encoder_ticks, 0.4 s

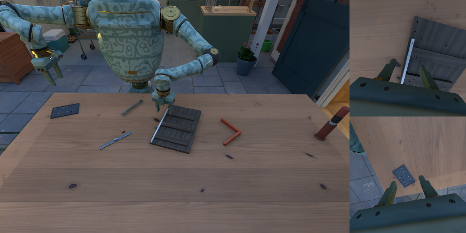R joints 123 66 -113 122 -114 102 -68, 407 -302 246, 0 0 -100, 100 0 0, 60. L joints 64 48 -78 113 95 -103 79, 417 209 56, 0 0 -100, 29 96 0, 62. Torso joints 307. Base. Camera 1120 262 690, -72 1 -69, 0 100 1
3443,2802,763,3439,754,3206,1278,60,2775,2593,1156,3331,3133,875,2946,62,307,0,0,2048

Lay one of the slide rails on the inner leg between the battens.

3443,2802,763,3439,754,3206,1278,60,2799,2598,1157,3345,3167,853,2962,62,307,0,0,2048
